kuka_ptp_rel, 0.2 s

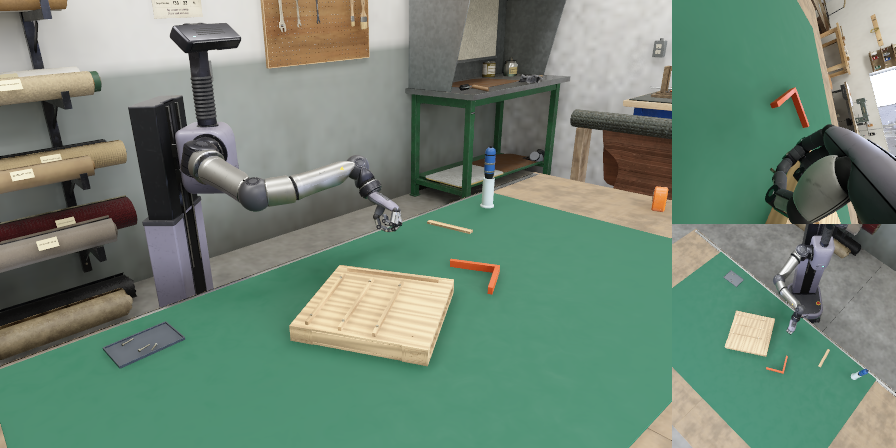R joints 73 45 112 80 -141 -82 40, 627 -279 91, -7 -30 -95, 97 -26 1, 0, tips 14 34 90, 16 45 91, 6 36 58, -8 35 52. Torso joints 667. Base. Camera 649 -1635 654, -11 92 -37, 99 10 -4

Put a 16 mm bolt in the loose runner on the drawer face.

PTP_REL {A1 -0.10, A2 0.34, A3 0.10, A4 0.27, A5 0.12, A6 0.11, A7 -0.01}
SET_base({forward -10.2, left -20.2, turn_left 0.01})
